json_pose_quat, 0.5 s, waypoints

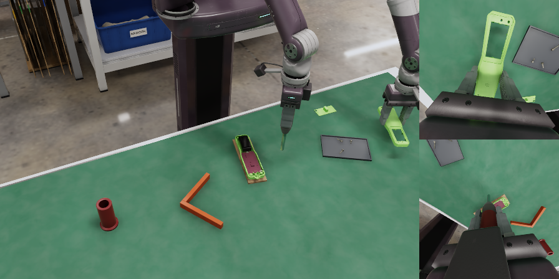R 505 -63 953, -1 0 -100, 79 -61 -1, 32. L 547 324 835, 0 1 -100, -45 -89 -1, 49. Base. Camera 1165 -625 1682, -64 32 -69, 44 90 1
{"right": {"position": [0.505, -0.063, 0.953], "rotation": [0.003, -0.897, -0.443, 0.004], "gripper": 0.032}, "left": {"position": [0.547, 0.324, 0.835], "rotation": [0.004, -0.973, 0.232, 0.000], "gripper": 0.049}, "base": [0.000, 0.000, 0.000]}

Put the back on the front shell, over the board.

{"right": {"position": [0.457, -0.162, 0.975], "rotation": [0.000, -0.979, -0.206, 0.005], "gripper": 0.022}, "left": {"position": [0.559, 0.246, 0.835], "rotation": [0.002, -0.871, 0.491, -0.001], "gripper": 0.045}}
